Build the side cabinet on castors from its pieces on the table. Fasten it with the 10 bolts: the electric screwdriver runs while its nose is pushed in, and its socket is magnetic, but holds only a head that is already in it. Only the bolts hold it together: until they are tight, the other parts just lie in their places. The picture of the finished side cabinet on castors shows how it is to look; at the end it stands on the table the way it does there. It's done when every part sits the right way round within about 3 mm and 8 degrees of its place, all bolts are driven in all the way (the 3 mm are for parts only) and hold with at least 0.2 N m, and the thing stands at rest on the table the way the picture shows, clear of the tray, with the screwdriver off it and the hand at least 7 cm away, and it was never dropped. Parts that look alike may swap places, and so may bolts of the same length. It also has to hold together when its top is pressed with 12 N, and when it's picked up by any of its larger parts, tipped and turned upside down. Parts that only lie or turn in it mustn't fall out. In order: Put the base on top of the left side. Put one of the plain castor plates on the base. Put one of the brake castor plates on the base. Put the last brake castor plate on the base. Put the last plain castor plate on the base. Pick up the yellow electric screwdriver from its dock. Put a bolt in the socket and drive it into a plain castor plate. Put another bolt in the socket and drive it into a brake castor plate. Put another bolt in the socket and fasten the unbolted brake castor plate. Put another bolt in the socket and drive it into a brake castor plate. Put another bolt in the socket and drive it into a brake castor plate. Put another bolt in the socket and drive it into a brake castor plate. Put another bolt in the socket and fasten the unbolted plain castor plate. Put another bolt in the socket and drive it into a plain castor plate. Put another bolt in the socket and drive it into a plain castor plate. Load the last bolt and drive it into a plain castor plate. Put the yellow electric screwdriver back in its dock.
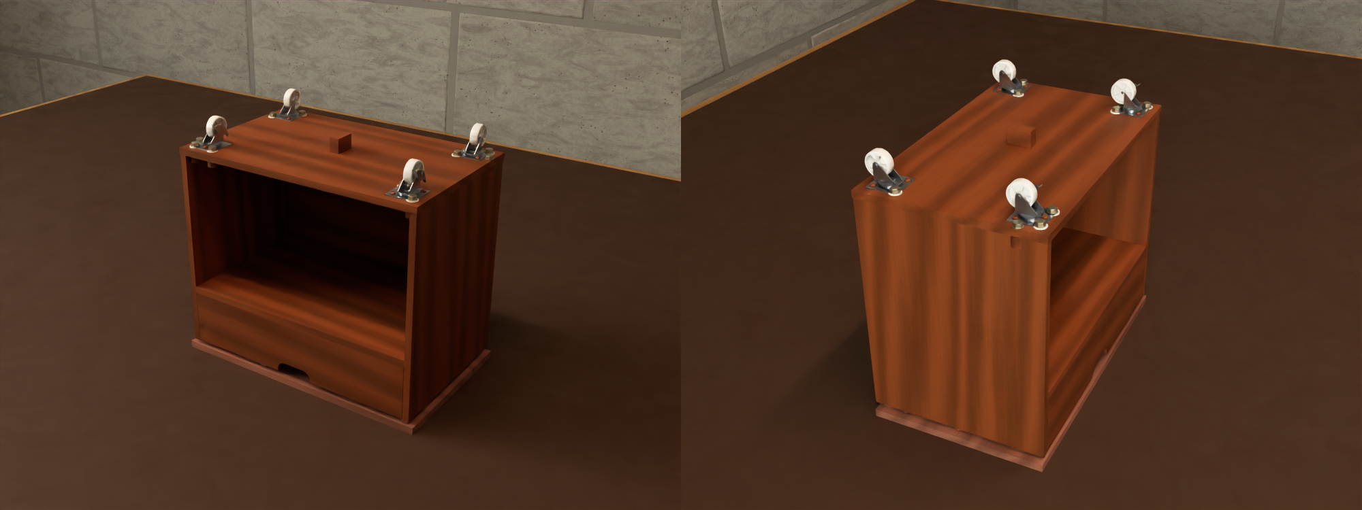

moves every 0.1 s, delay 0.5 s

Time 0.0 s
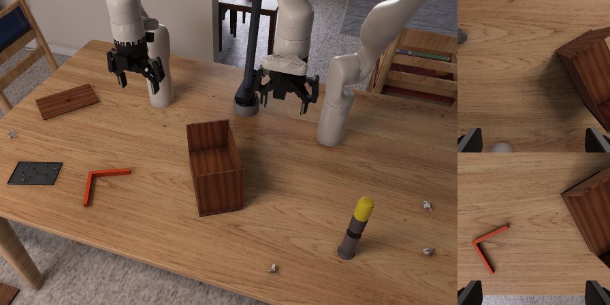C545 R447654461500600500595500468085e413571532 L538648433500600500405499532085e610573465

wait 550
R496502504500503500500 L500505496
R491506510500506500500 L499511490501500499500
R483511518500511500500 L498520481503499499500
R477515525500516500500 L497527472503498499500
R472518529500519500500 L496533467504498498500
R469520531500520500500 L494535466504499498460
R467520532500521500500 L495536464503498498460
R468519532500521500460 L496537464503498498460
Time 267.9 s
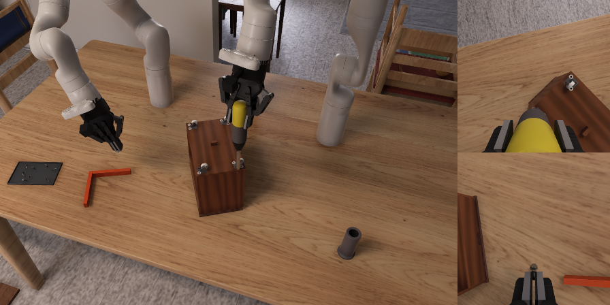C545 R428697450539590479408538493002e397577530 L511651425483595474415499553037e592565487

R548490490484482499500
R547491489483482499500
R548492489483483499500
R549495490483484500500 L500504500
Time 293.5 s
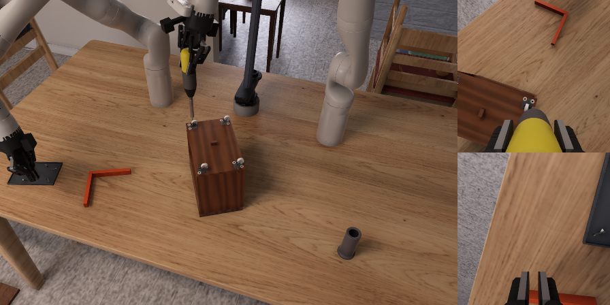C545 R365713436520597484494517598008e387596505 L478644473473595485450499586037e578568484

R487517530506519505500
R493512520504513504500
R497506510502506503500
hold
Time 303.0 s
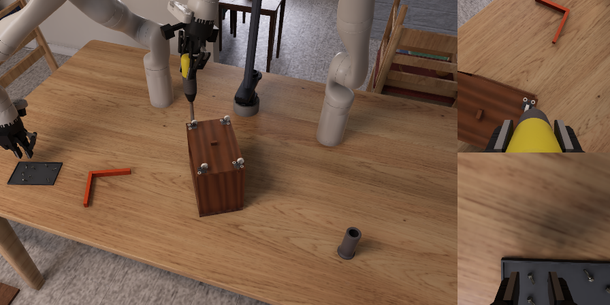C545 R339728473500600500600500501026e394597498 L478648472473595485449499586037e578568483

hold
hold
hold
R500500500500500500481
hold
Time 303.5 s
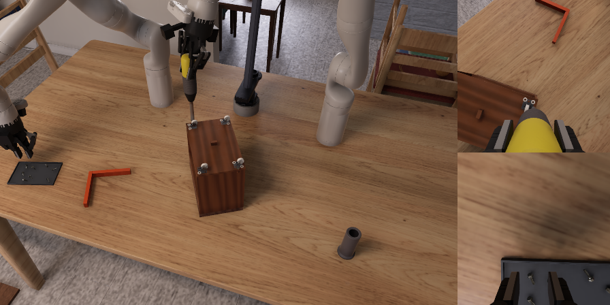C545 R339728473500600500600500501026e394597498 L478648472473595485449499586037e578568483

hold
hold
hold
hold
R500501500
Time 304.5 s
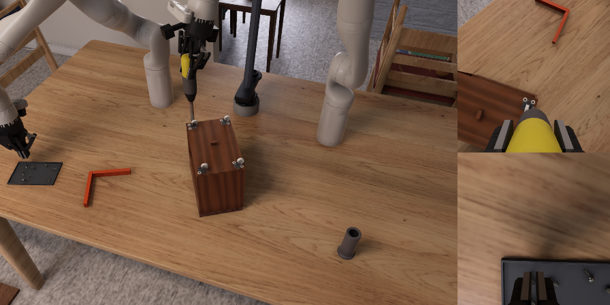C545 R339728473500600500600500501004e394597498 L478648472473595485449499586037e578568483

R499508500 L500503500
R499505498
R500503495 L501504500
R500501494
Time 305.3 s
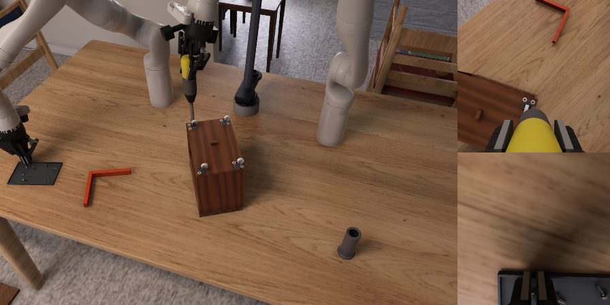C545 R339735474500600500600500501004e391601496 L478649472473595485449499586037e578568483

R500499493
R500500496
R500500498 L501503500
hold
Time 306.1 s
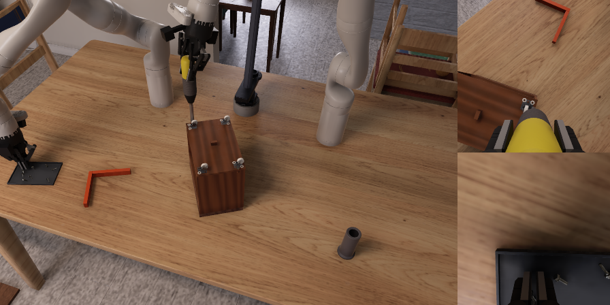C545 R339735468500600500600500502004e392603493 L478650473473595485449499586037e578568483

hold
hold
hold
hold
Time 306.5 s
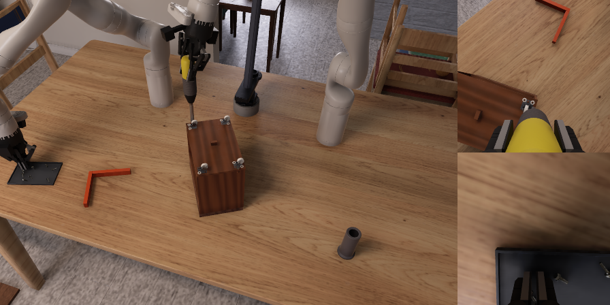C545 R339735468500600500600500502004e392603493 L478650473473595485449499586037e578568483

hold
hold
hold
hold
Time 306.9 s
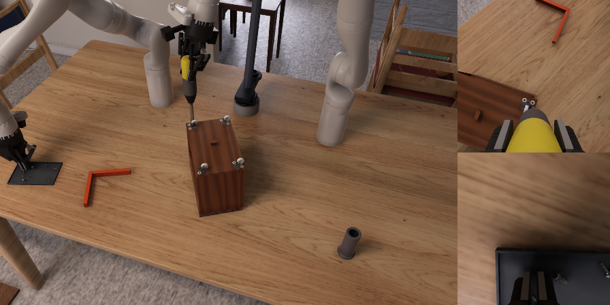C545 R339735468500600500600500501004e392603493 L478650473473595485449499586037e578568483

hold
hold
hold
hold
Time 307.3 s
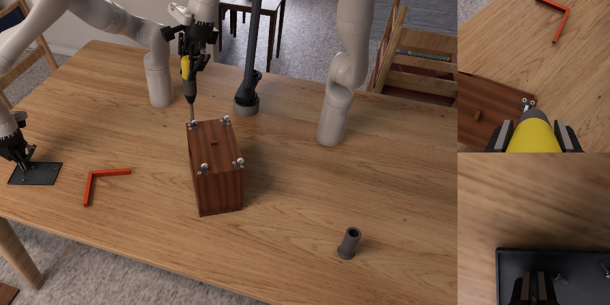C545 R339735468500600500600500501004e392603493 L478650473473595485449499586037e578568483

hold
hold
hold
hold
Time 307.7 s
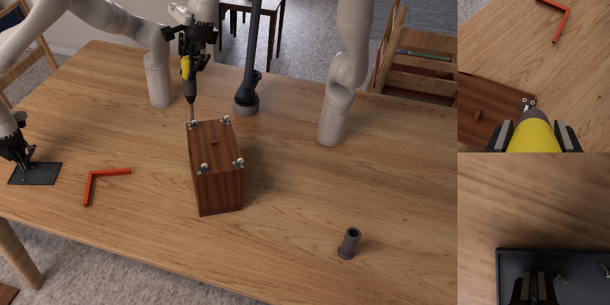C545 R339735468500600500600500501004e392603493 L478650473473595485449499586037e578568483

hold
hold
R500497501
R500494501500498500500
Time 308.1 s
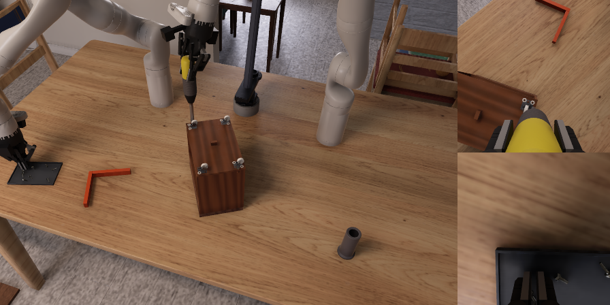C545 R339735468500600500600500501004e392603493 L478650473473595485449499586037e578568483

R499491501500494500500
R499490501500489500522
R498491501500481500500
R498492500500475500500
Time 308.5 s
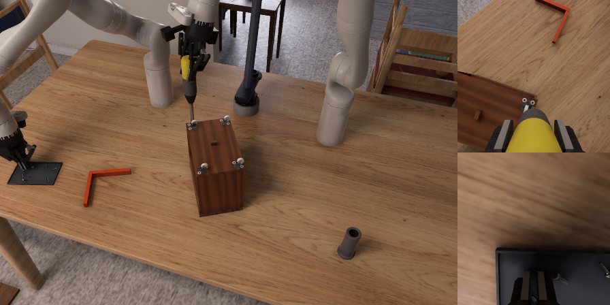C545 R339735468500600500600500501004e392603493 L478650473473595485449499586037e578568483

R497494499500473500500
R495494497500472500500
R496496497500473500500
R497498498500478500500
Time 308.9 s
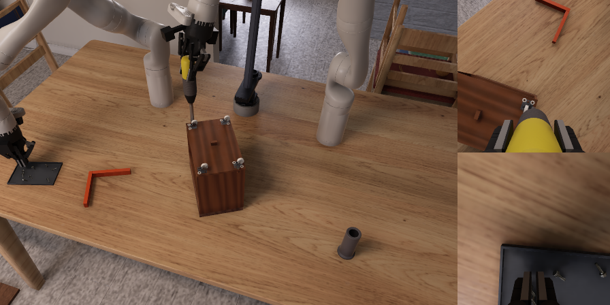C545 R339733468500600500600500508004e392601495 L478650473473595485449499586037e578568483

R499499498500485500500
R499499499500491500500
hold
hold
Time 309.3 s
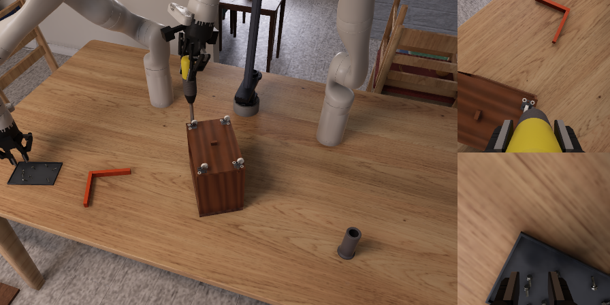C545 R337729467500600500587500548026e390599499 L478650473473595485449499586037e578568483

hold
hold
hold
hold
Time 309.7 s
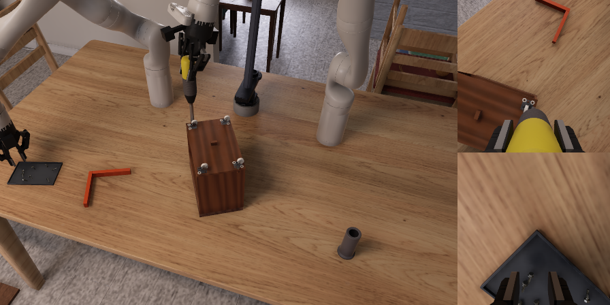C545 R336728467500600500573500569026e387599501 L478650473473595485449499586037e578568483

hold
hold
hold
hold
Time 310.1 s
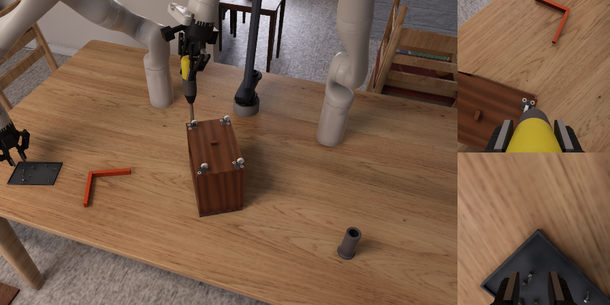C545 R336728467500600500572500569026e387599501 L478650473473595485449499586037e578568483

hold
hold
hold
hold
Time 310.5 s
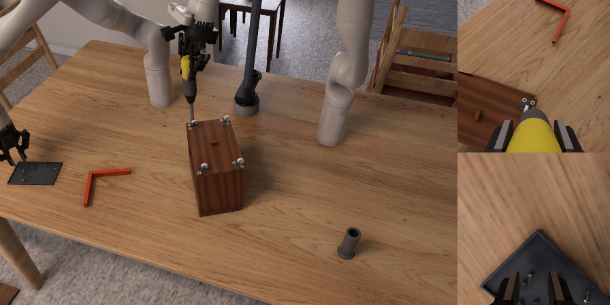C545 R336728467500600500572500569026e387599501 L478650473473595485449499586037e578568483

hold
hold
hold
hold
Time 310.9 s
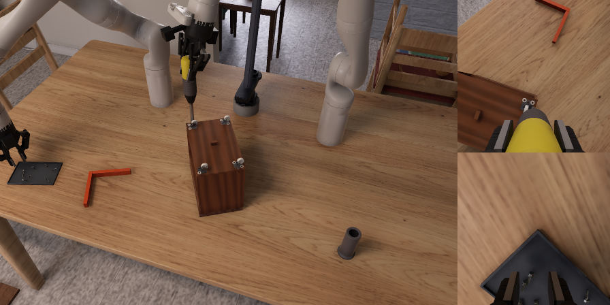C545 R336728467500600500572500569026e387599501 L478650473473595485449499586037e578568483

hold
hold
hold
hold
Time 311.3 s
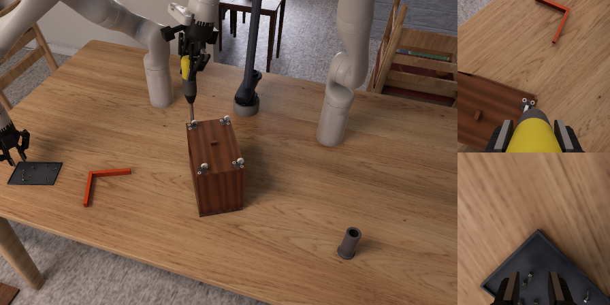C545 R336728467500600500572500569026e387599501 L478650473473595485449499586037e578568483

hold
hold
hold
hold
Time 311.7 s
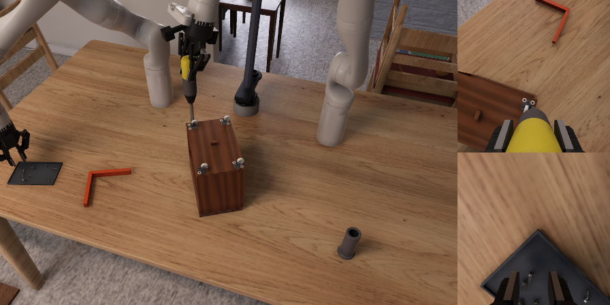C545 R336728467500600500572500569026e387599501 L478650473473595485449499586037e578568483

hold
hold
hold
hold
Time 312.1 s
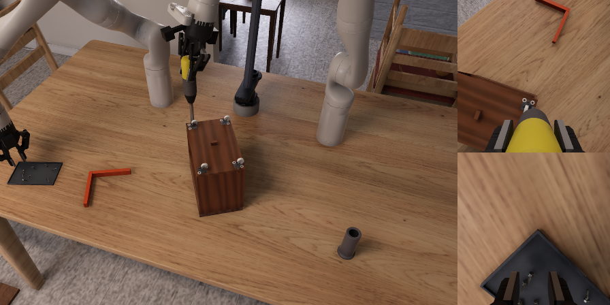C545 R336728467500600500572500569026e387599501 L478650473473595485449499586037e578568483

hold
hold
hold
hold
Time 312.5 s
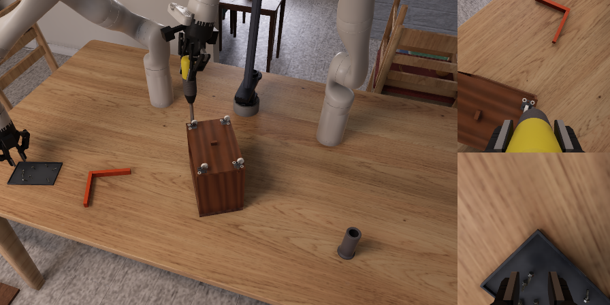C545 R336728467500600500572500569026e387599501 L478650473473595485449499586037e578568483

hold
hold
hold
hold
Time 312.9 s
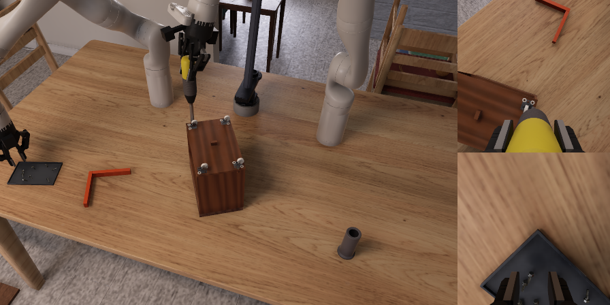C545 R336728467500600500572500569026e387599501 L478650473473595485449499586037e578568483

hold
hold
hold
hold
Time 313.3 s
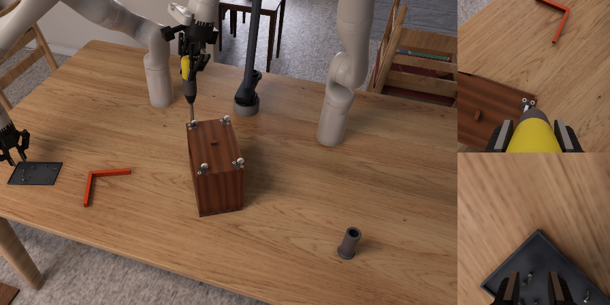C545 R336728467500600500572500569026e387599501 L478650473473595485449499586037e578568483

hold
hold
hold
hold
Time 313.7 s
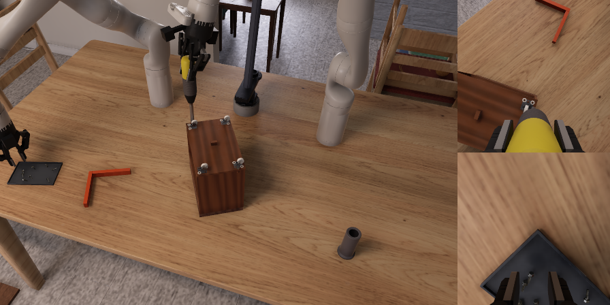C545 R336728467500600500572500569026e387599501 L478650473473595485449499586037e578568483

hold
hold
hold
hold
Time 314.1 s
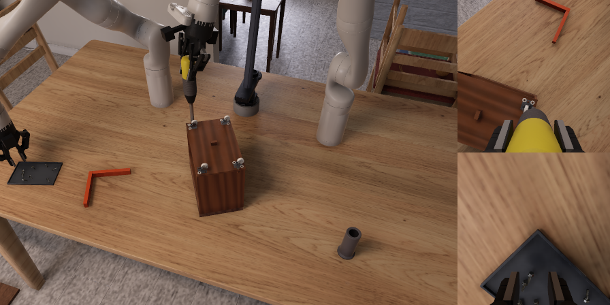C545 R336728467500600500572500569026e387599501 L478650473473595485449499586037e578568483

hold
hold
hold
hold
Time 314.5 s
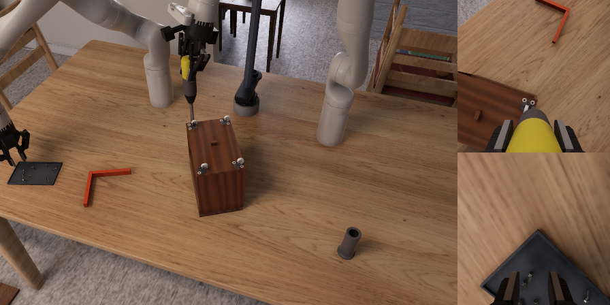C545 R336728467500600500572500569026e387599501 L478650473473595485449499586037e578568483

hold
hold
hold
hold
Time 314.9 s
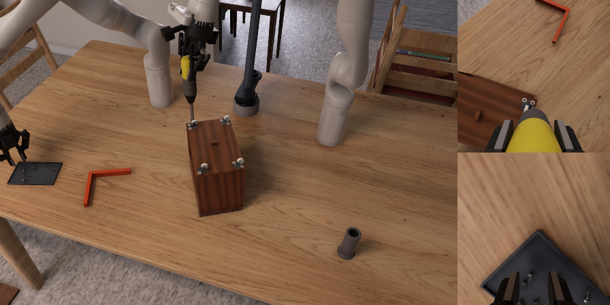C545 R336728467500600500572500569026e387599501 L478650473473595485449499586037e578568483

hold
hold
hold
hold
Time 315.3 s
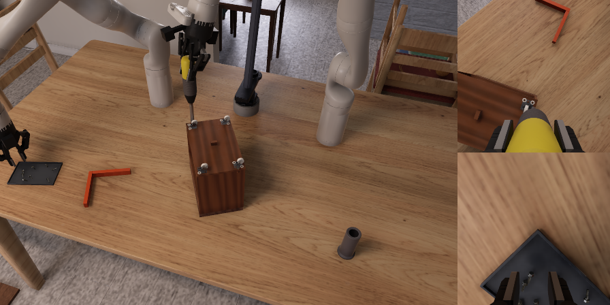C545 R336728467500600500572500569026e387599501 L478650473473595485449499586037e578568483

hold
hold
hold
hold
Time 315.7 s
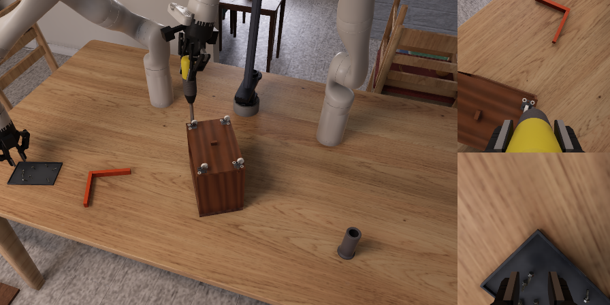C545 R336728467500600500572500569026e387599501 L478650473473595485449499586037e578568483

hold
hold
hold
hold
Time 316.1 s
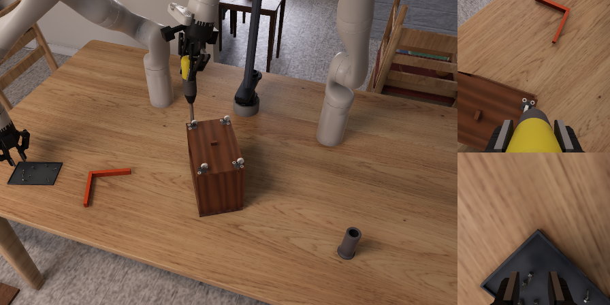C545 R336728467500600500572500569026e387599501 L478650473473595485449499586037e578568483

hold
hold
hold
hold
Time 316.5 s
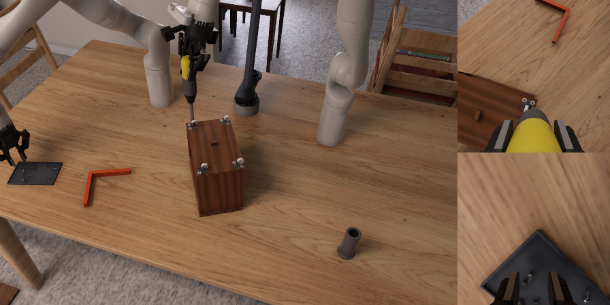C545 R336728467500600500572500569026e387599501 L478650473473595485449499586037e578568483

hold
hold
hold
hold
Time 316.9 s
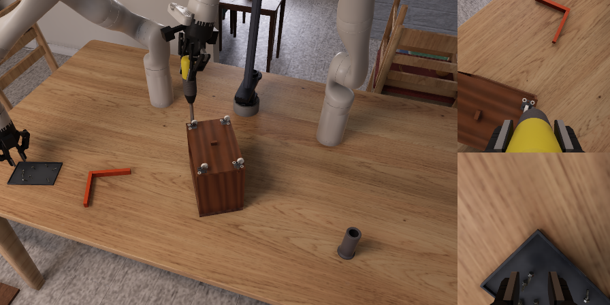C545 R336728467500600500572500569026e387599501 L478650473473595485449499586037e578568483

hold
hold
hold
hold
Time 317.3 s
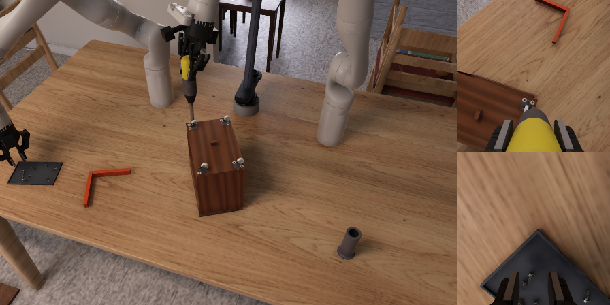C545 R336728467500600500572500569026e387599501 L478650473473595485449499586037e578568483

hold
hold
hold
hold
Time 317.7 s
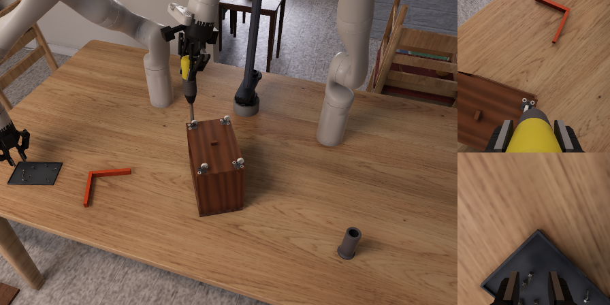C545 R336728467500600500572500569026e387599501 L478650473473595485449499586037e578568483

hold
hold
hold
hold
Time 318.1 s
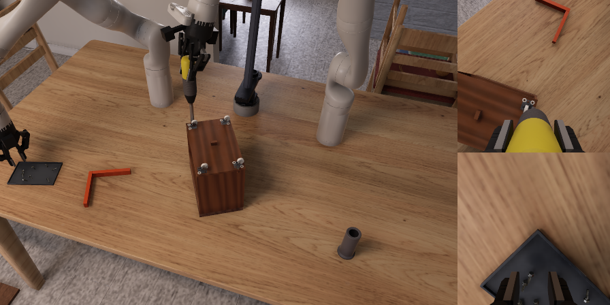C545 R336728467500600500572500569026e387599501 L478650473473595485449499586037e578568483

hold
hold
hold
hold
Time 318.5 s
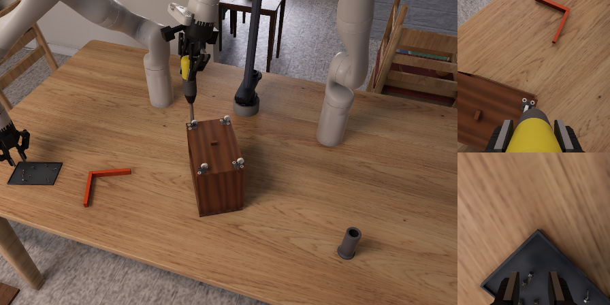C545 R336728467500600500572500569026e387599501 L478650473473595485449499586037e578568483

hold
hold
hold
hold
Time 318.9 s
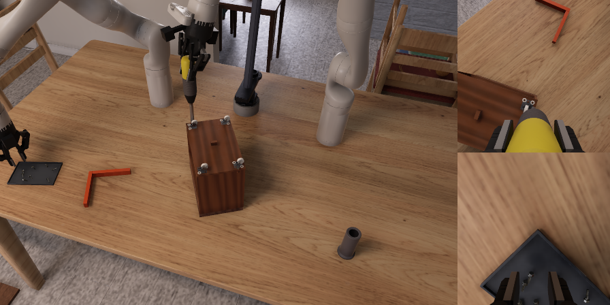C545 R336728467500600500572500569026e387599501 L478650473473595485449499586037e578568483

hold
hold
hold
hold
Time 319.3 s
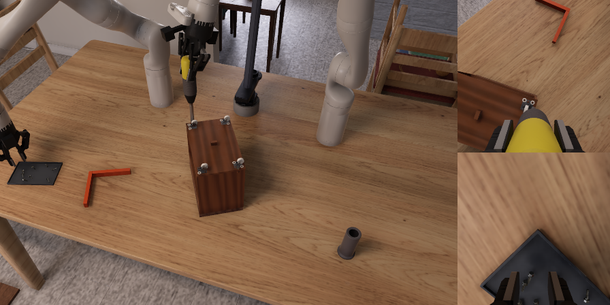C545 R336728467500600500572500569026e387599501 L478650473473595485449499586037e578568483

hold
hold
hold
hold
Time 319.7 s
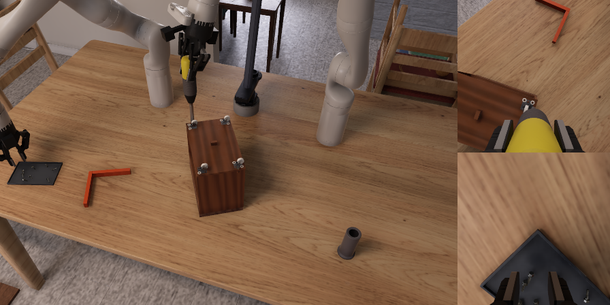C545 R336728467500600500572500569026e387599501 L478650473473595485449499586037e578568483

hold
hold
hold
hold
